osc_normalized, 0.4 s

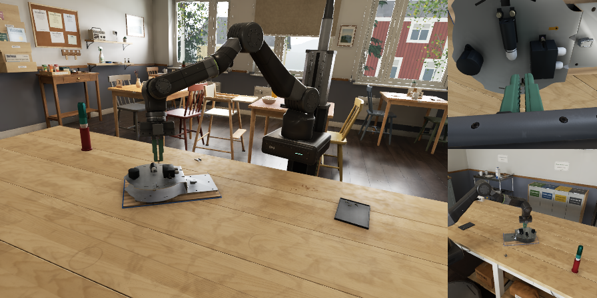R 713 -256 880, 18 22 -96, -79 62 -1, 6. Base. Camera 1309 374 1227, -80 -50 -34, -55 84 5

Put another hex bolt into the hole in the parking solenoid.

[0.167, -0.399, -0.111, 0.181, -0.124, -0.025, 0.94, 0.000, 0.000, 0.000]
